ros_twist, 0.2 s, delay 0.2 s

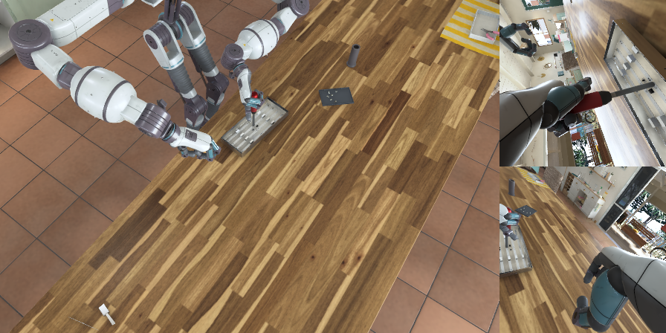R 558 -581 284, 0 0 -100, 86 51 0, 17, tips 25 32 133, 26 85 135, 9 55 93. L 574 -172 168, 88 27 -39, -31 95 -3, 0, tips 84 -118 98, 31 -41 84, 7 -41 72. Base. Camera 1125 -1093 1469, -30 42 -86, 82 58 0

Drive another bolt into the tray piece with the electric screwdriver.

right_twist: {linear: {x: 0.000, y: 0.000, z: 0.000}, angular: {x: 0.00, y: 0.00, z: 0.00}}
right_gripper: {position: 0.017}
right_thumb: {thumb_x: 0.000, thumb_y: 0.000, thumb_z: 0.000}
right_index: {index_x: 0.000, index_y: 0.000, index_z: 0.000}
right_middle: {middle_x: 0.000, middle_y: 0.000, middle_z: 0.000}
left_twist: {linear: {x: 0.000, y: 0.000, z: 0.000}, angular: {x: 0.00, y: 0.00, z: 0.00}}
left_gripper: {position: 0.000}
left_thumb: {thumb_x: 0.000, thumb_y: 0.000, thumb_z: 0.000}
left_index: {index_x: 0.000, index_y: 0.000, index_z: 0.000}
left_middle: {middle_x: 0.000, middle_y: 0.000, middle_z: 0.000}
cmd_vel: {linear: {x: 0.000, y: 0.000}, angular: {z: 0.00}}
